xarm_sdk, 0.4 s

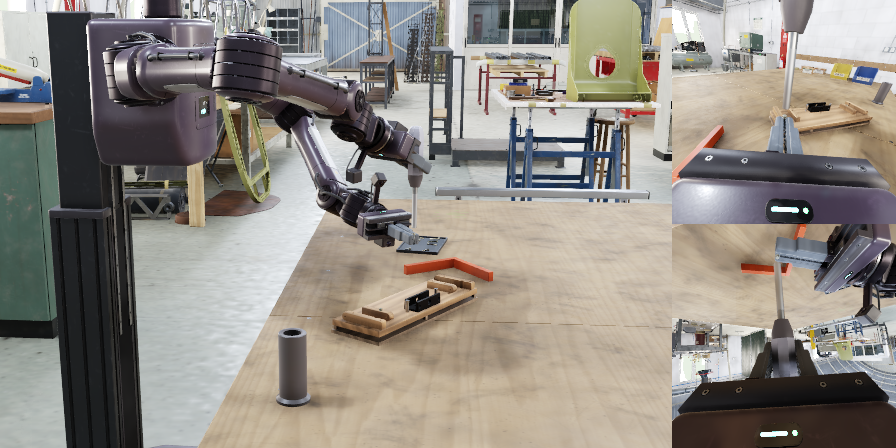R 550 34 998, 58 64 -51, -74 67 0, 29. L 538 37 850, 58 -81 -10, -81 -58 0, 2. Base. Camera 560 -1653 1265, -10 97 -22, 99 10 0
right.set_servo_cartesian([549.6, 34.2, 997.9, -179.7, 59.5, -131.8])
right.set_gripper_position(226)
left.set_servo_cartesian([538.5, 36.8, 850.5, 177.7, -84.3, -51.9])
left.set_gripper_position(13)
base.move(0.0, 0.0, 0.0)

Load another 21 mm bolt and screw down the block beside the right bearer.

right.set_servo_cartesian([549.9, 35.0, 991.3, -180.1, 59.0, -132.2])
right.set_gripper_position(0)
left.set_servo_cartesian([538.5, 36.9, 850.5, 178.4, -84.2, -52.6])
left.set_gripper_position(0)
